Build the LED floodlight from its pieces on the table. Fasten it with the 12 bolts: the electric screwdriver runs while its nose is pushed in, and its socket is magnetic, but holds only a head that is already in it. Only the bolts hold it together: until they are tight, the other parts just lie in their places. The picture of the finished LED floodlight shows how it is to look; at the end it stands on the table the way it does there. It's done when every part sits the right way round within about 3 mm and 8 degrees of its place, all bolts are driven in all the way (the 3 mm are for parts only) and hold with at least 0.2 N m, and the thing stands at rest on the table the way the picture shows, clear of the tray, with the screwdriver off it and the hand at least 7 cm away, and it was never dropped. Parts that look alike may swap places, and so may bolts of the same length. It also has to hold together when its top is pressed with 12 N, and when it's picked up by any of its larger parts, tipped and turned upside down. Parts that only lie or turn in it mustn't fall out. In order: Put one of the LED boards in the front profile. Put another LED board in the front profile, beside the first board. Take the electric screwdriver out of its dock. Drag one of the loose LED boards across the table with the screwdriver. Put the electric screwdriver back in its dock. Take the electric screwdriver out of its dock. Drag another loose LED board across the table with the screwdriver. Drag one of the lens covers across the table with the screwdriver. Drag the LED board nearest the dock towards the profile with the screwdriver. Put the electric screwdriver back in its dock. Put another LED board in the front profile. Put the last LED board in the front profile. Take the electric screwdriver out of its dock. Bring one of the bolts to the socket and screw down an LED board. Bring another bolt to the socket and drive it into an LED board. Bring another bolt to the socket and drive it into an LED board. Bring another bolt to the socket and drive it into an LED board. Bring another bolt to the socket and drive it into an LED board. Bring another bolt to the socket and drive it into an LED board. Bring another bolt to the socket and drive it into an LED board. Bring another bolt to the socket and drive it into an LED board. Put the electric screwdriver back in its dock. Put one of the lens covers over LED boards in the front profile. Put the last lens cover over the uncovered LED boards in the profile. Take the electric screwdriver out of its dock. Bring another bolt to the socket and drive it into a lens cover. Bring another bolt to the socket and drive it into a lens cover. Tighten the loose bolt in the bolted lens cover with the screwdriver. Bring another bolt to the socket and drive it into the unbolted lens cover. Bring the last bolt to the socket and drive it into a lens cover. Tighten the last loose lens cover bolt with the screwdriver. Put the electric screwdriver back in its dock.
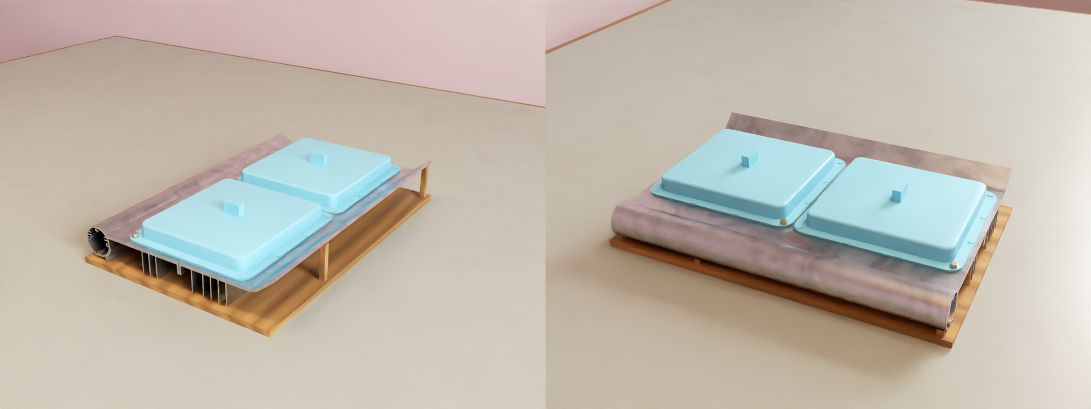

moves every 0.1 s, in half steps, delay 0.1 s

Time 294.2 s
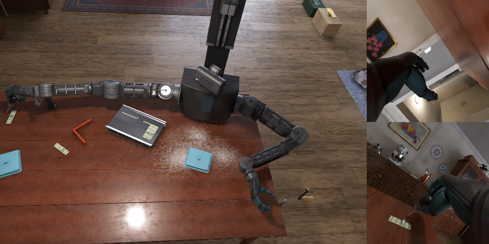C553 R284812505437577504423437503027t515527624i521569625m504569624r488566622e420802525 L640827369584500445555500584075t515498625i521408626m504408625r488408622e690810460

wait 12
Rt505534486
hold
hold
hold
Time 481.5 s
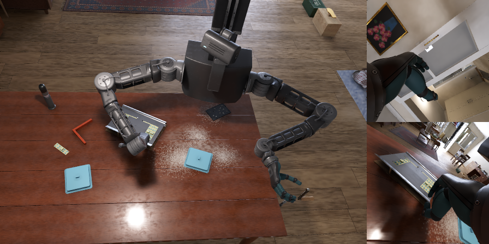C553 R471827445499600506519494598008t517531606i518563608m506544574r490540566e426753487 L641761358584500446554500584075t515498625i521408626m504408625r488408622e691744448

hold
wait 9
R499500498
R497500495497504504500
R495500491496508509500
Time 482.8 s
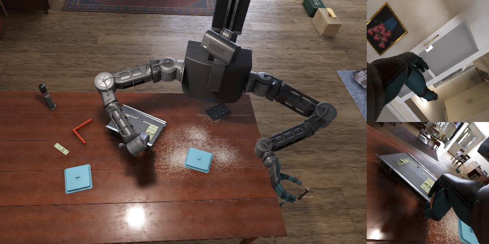C553 R471827445499600506519494598008t517531606i518563608m506544574r490540566e426753487 L641761358584500446554500584075t515498625i521408626m504408625r488408622e691744448

R492500486495512512500
R490502481494514515500e502510499
R485502476492518518500
R484502475491524521500e502514499
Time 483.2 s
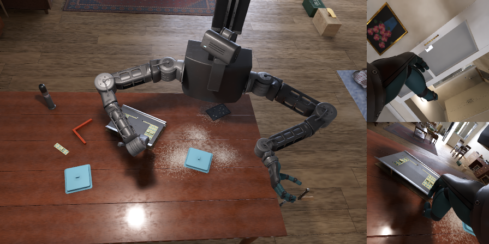C553 R468827441488599502531502595008t517531606i518563608m506544574r490540566e426754487 L641761358584500446554500584075t515498625i521408626m504408625r488408622e691743448

R481500469488528525500
R480498468487532525500e504516498
R478498464486536528500
R476500463484542529500e504518498
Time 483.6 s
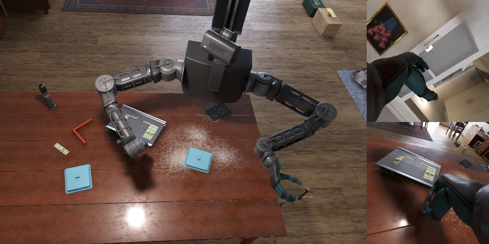C553 R463827433469595498551518584008t517531606i518563608m506544574r490540566e427757486 L641761358584500446554500584075t515498625i521408626m504408625r488408622e691743448

R473496462482546530500e503524501
R469494464482552530500e504524503
R468494463480558531500e504520503
R466496462478562530500e504522503
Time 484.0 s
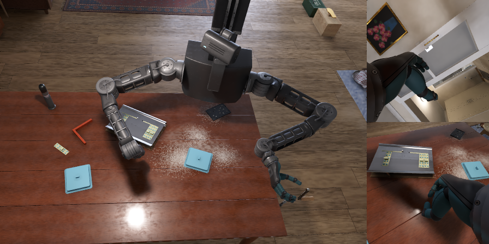C553 R457825426451587501569539561008t517531606i518563608m506544574r490540566e427760486 L641761358584500446554500584075t515498625i521408626m504408625r488408622e691744448

R462496464478566530500e505524504
R460494467477570529500e505526504
R458496468477574529500e504526507
R453498473476580527500e505528509
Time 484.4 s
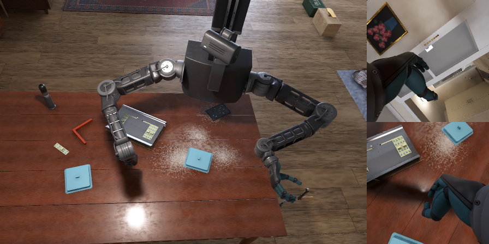C553 R446824419436574520577564507008t517531606i518563608m506544574r490540566e428767487 L641762358584500446554500584075t515498625i521408626m504408625r488408622e691744448

R451498477475584525500e505526513
R448500480474586523500e505526513
R443504483473588521500e504528516
R439506488475590521500e505528518
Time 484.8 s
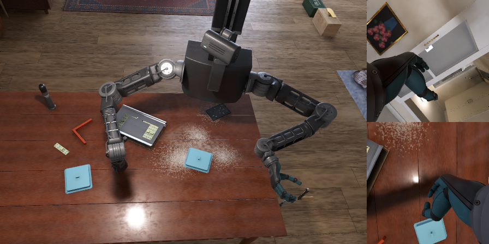C553 R437824415443570543555571457008t517531606i518563608m506544574r490540566e429771489 L641761358584500446554500584075t515498625i521408626m504408625r488408622e691744448

R435506494475592521500e506528519
R431508499474592519500e505526522
R425512504474592519500e504526525
R420514512474592519500e504526525
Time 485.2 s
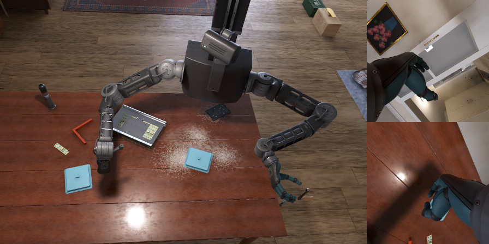C553 R421826415474575561494562422008t517531606i518563608m506544574r490540566e431779494 L641761358584500446554500584075t515498625i521408626m504408625r488408622e691744448

R417514520475592521500e505524527
R416514525476590520500e505522527
R412516532476588520500e505520527
R412516539476586520500e505520529
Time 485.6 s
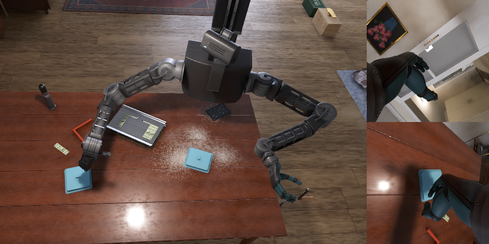C553 R406829419501583556442546433008t517531606i518563608m506544574r490540566e432783498 L641761358584500446554500584075t515498625i521408626m504408625r488408622e691744448

R411514546477582521500e505518531
R414514551478578523500
R417512556480574522500e505514529
R419510560481568524500
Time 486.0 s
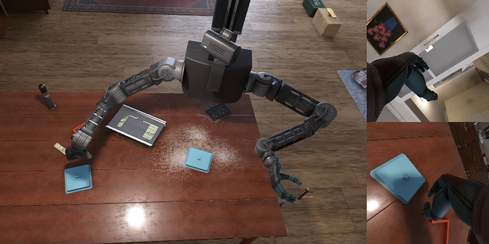C553 R388832429516592535407526474008t517531606i518563608m506544574r490540566e433786504 L641761358584500446554500584075t515498625i521408626m504408625r488408622e691744448

R423510564483564523500
R431506565485560522500e506512524
R437504564487554523500
R445504562489548522500
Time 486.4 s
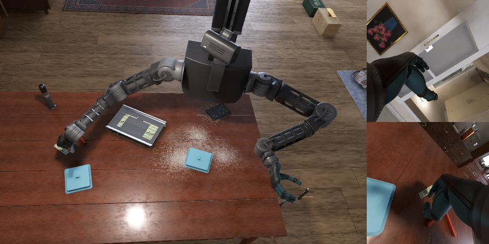C553 R372834442513598516402510518008t517531606i518563608m506544574r490540566e434789510 L641761358584500446554500584075t515498625i521408626m504408625r488408622e691744448

R450502559490544519500
R457502555491538516500
R462500548492530515500
R470500541496526514500
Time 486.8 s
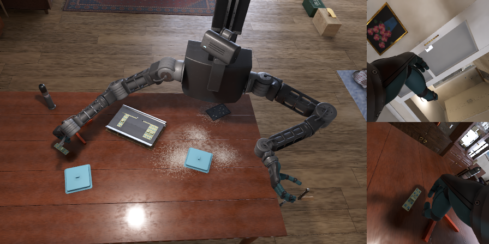C553 R361835454503600506412500547008t517531606i518563608m506544574r490540566e435790514 L641761358584500446554500584075t515498625i521408626m504408625r488408622e691744448

R479500532497520511500
R485500522498514508500
R491500514497508504500
hold
